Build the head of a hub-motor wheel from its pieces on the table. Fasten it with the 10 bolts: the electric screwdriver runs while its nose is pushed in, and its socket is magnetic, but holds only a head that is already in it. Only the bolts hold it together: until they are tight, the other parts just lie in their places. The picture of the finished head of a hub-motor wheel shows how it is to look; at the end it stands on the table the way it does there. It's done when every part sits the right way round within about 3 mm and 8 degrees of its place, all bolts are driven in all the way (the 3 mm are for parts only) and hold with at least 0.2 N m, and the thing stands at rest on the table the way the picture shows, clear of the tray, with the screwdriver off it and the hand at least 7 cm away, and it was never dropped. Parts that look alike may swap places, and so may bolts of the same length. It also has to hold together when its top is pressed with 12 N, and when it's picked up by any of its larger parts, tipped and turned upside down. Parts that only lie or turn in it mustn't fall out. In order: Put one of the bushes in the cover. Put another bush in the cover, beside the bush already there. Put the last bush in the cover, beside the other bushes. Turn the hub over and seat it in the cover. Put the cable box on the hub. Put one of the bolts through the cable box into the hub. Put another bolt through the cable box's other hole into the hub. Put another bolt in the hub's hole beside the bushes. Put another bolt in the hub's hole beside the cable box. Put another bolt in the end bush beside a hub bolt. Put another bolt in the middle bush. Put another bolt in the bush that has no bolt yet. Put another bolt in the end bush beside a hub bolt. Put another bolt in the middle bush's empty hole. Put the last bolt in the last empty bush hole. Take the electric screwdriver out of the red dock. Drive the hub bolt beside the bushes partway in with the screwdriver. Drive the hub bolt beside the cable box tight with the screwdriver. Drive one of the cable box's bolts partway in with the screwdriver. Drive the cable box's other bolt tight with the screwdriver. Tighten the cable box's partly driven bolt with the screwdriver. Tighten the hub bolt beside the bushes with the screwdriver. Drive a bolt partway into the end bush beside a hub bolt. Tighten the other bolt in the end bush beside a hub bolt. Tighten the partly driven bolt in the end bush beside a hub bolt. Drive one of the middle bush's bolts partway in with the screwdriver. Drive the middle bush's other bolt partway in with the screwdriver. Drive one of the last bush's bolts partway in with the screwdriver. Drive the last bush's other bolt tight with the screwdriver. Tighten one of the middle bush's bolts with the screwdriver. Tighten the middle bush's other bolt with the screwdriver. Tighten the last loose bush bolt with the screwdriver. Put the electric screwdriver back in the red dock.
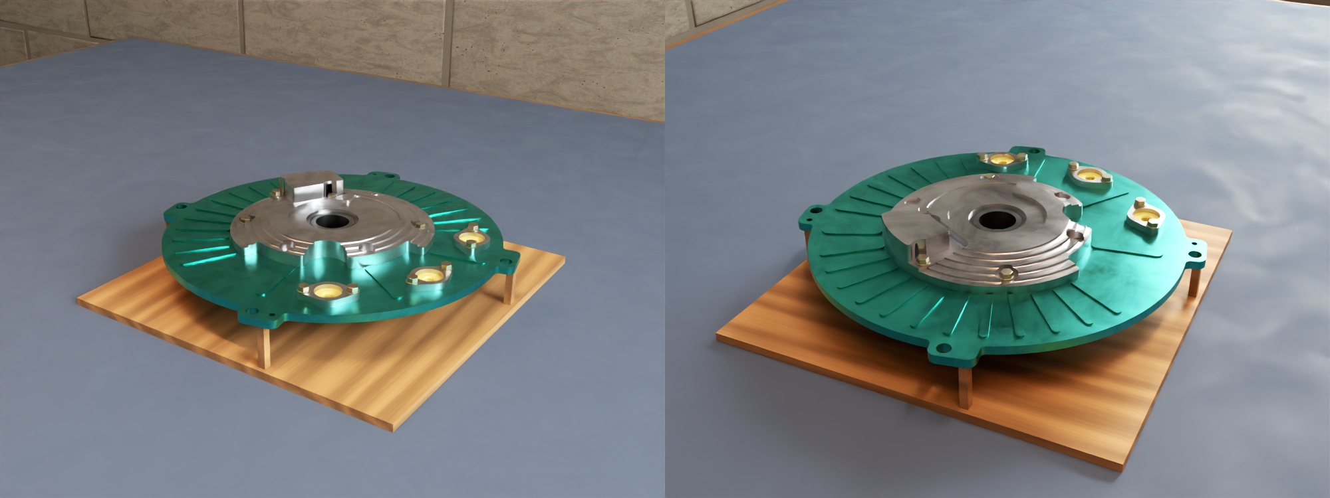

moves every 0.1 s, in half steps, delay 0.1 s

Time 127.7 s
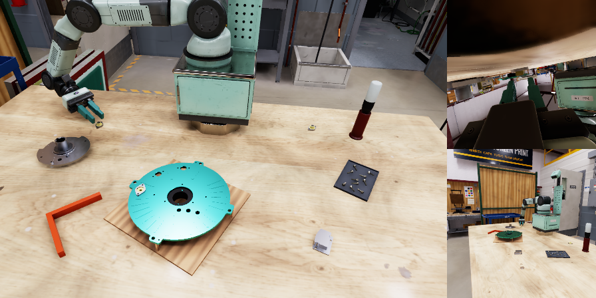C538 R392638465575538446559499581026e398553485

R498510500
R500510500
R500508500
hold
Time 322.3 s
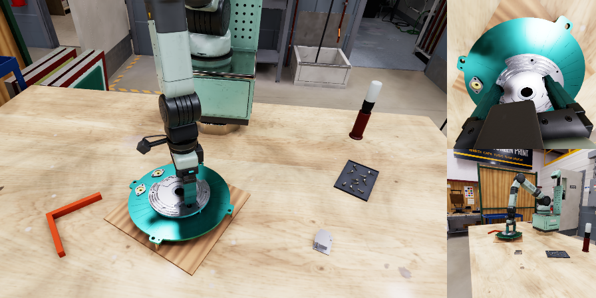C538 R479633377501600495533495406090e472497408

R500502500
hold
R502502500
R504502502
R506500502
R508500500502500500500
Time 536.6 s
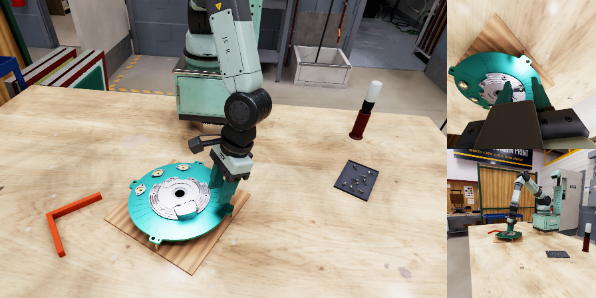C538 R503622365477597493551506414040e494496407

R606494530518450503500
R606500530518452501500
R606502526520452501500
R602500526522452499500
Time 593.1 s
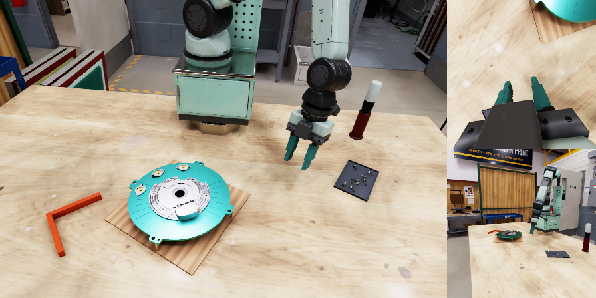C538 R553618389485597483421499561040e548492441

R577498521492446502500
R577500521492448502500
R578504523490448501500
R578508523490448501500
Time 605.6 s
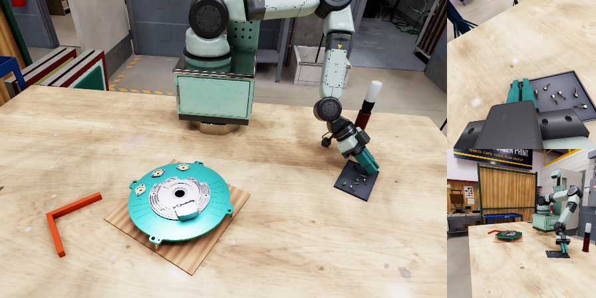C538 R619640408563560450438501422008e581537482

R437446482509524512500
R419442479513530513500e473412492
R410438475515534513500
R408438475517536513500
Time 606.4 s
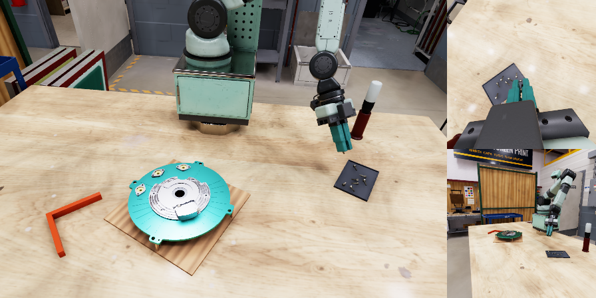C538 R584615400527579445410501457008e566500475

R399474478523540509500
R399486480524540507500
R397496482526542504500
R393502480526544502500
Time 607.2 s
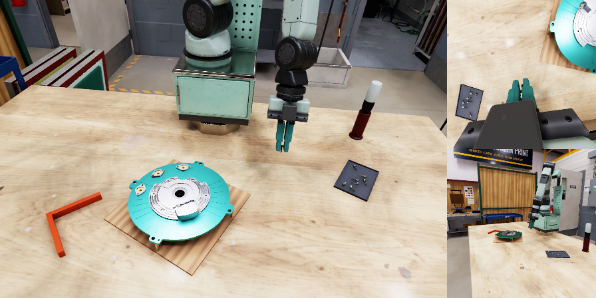C538 R538610392496596472402501519008e537480445

R395498480526544492500
R397500480523544491500
R397500480523544489500
R401500480521542487500
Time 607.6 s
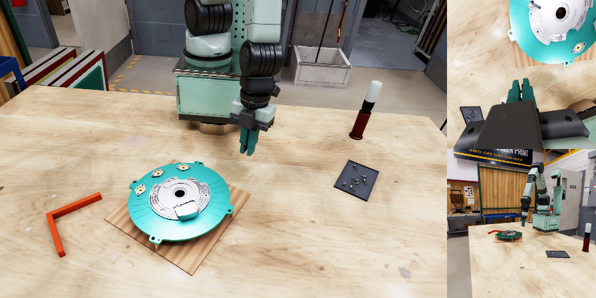C538 R516610389496600492413501550008e515478431

R401504480519542485500e391512456
R403510478519542483500
R402518474517542481500
R408526473515540481500
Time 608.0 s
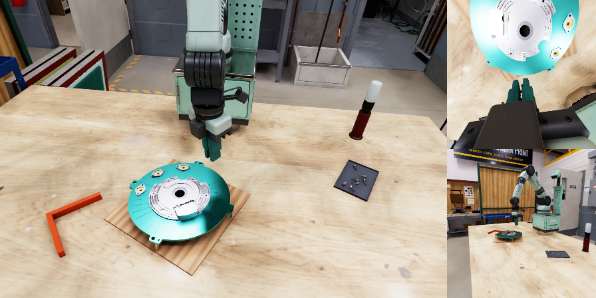C538 R495611384509599506434501575008e492481421

R408534473513540479500
R414538475511538479500
R416540477509538481500
R425538480507534484500
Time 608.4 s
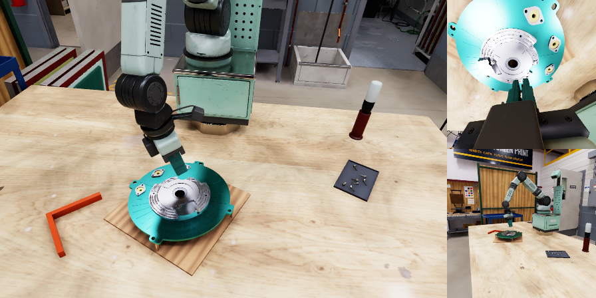C538 R475619378527596511459501591008e471491414

R431532482505530484500
R443528483503524486500
R453524485503520488500
R465522490502516492500
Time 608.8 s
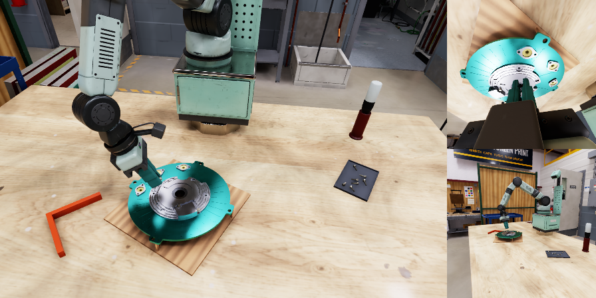C538 R461625375540591507479501598008e455502412

R480520495500510496500
R492518496500504498500
R498514500
hold
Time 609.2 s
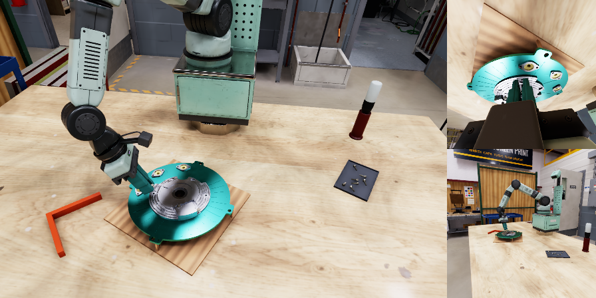C538 R457630374544590505486501599008e449507411

hold
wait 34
R500504500
R500506500
R502506500
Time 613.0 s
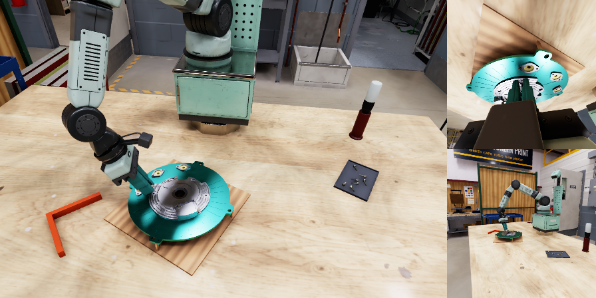C538 R457630374543590505486501599008e449508411

R502506502
R502506502
R500504500
R500502500
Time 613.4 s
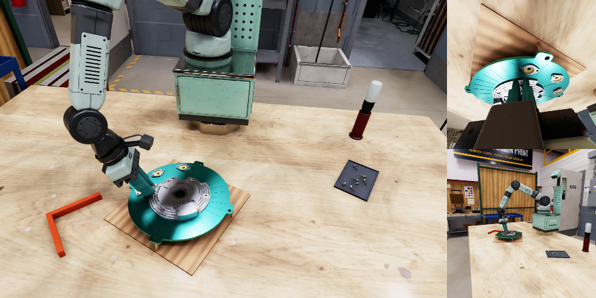C538 R458632374543590505486501599008e449509410

R500502500
R500504500
R500504500
hold
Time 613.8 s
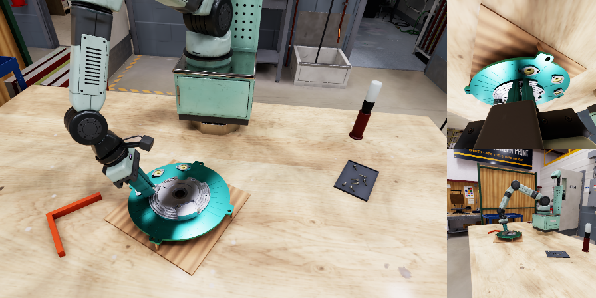C538 R458632374544590505486501599008e448509410

R500504500
hold
R500500500
hold
hold
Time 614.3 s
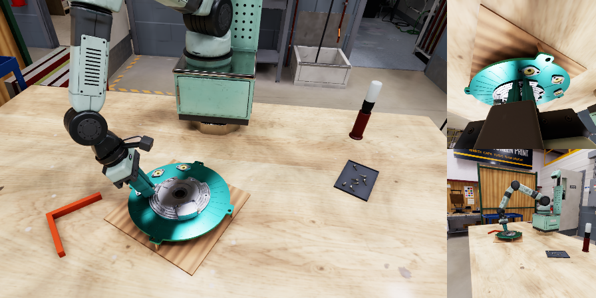C538 R458632374544590505486501599008e448510410

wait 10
R500502500
hold
hold
R502502500
hold
hold
R500502502
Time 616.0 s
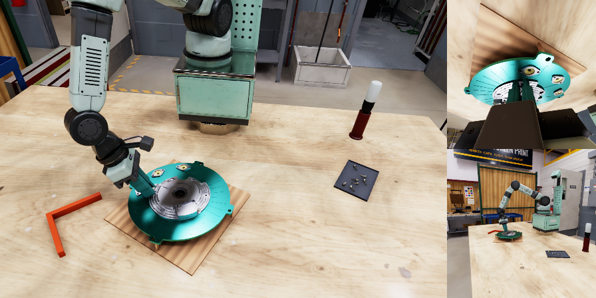C538 R458632374544590505486501599008e448510410

R498502502
hold
R498502500
hold
R498502498
hold
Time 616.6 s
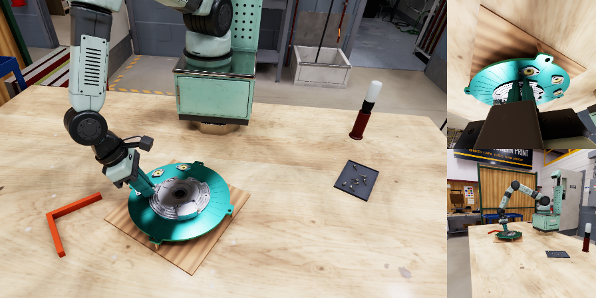C538 R457632374544590505486501599008e448510410

R502502498
hold
R502502500
hold
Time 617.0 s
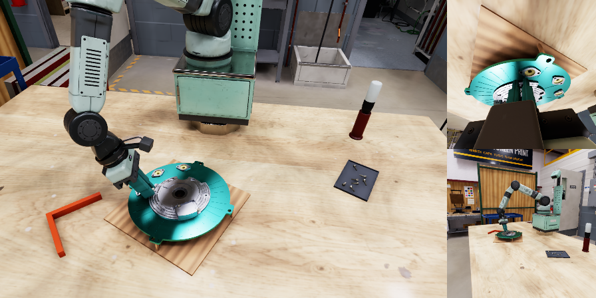C538 R457633374543590505486501599008e448510410

hold
R502502502
hold
hold
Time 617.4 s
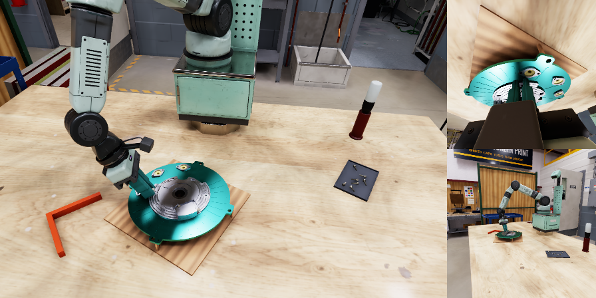C538 R457633374543590505486501599008e448510410

hold
hold
Re510500495
hold
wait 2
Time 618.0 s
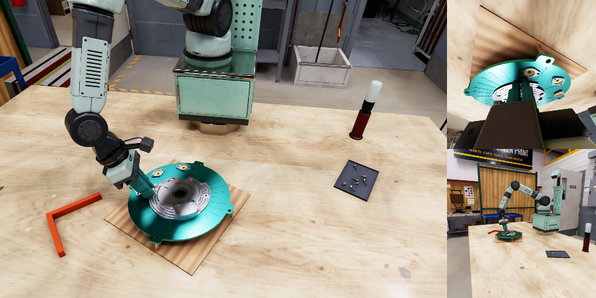C538 R457633374543590505486501599008e449510409

hold
R502500500500500500514
R502500500500500500504
hold
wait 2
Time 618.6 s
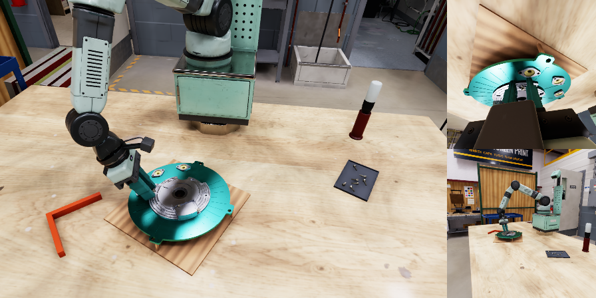C538 R458633374543590505486501599015e450510409

hold
hold
hold
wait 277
R500492500
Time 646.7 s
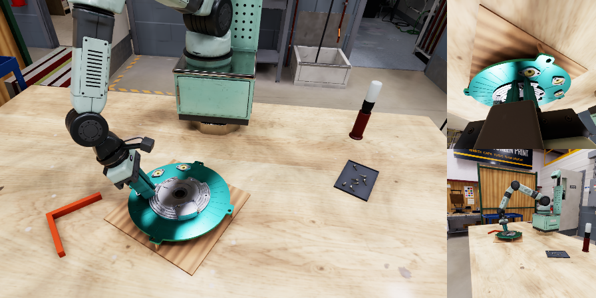C538 R458633374543590505486501599012e450510409

R500480500
R512464501496490500528
R534452504492474500500
R554444503486460501500
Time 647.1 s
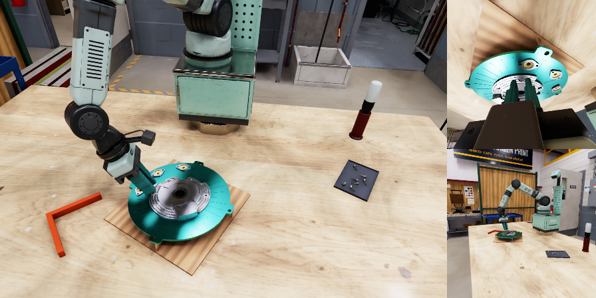C538 R460627374543590505480504598024e451506410

R562444504484454499500
R568448504482450497500
R570454506482450495500
R566462506482450495500
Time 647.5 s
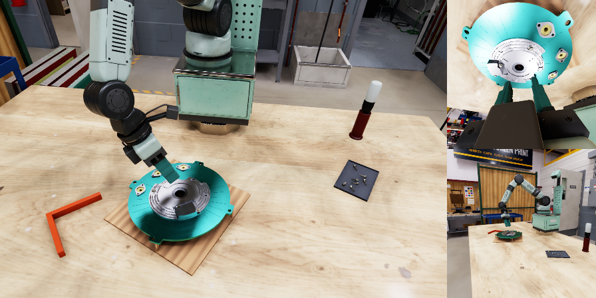C538 R474616375541591508448516584040e458496414

R564472506484450497500
R562482506484450495500
R563490508482450493500
R561496508482452495500
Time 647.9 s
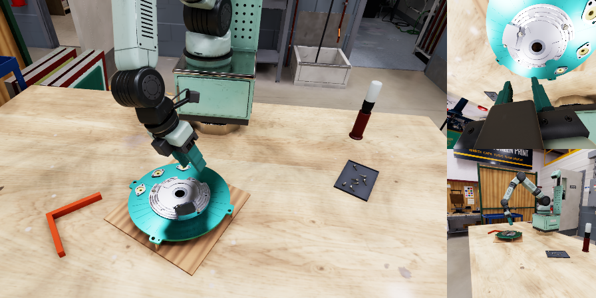C538 R488610376540591512422528555040e463491417

R563500508484450495500
R561500508484450493500
R560500506484450493500
R560500506484450493500
